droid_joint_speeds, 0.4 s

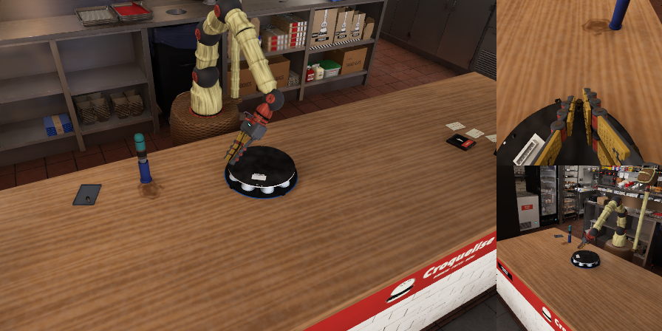R joints -6 11 29 91 -45 60 -59, 597 -113 102, 2 -61 -79, -100 -3 0, 13. Torso joints 30. Base. Camera 1682 -622 988, -70 37 -61, 45 89 3

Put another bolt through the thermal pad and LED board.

[-0.51, 0.30, -0.01, -0.25, -0.17, 0.53, 0.46, 1.00, 0.000, 0.000, 0.000, 0.000]
